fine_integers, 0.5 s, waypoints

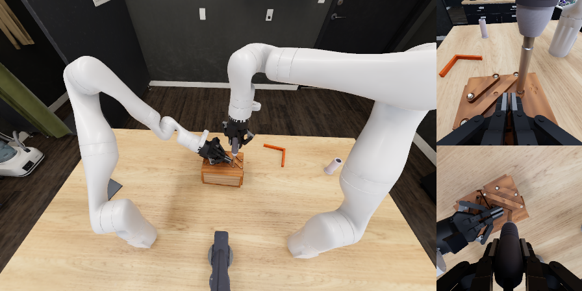R 350 -40 1082, -1 1 -100, -50 -86 -1, 29. L 378 -7 923, -16 -87 -46, -98 18 0, 3. Camera -84 4 1581, 64 4 -77, 6 -100 0
35009,-4031,108190,-30233,8147,173,2887,37814,-747,92322,13922,-16618,8417,329

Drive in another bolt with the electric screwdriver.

34998,-3966,107597,-30308,8117,56,1942,37815,-741,92111,13980,-16542,8378,442
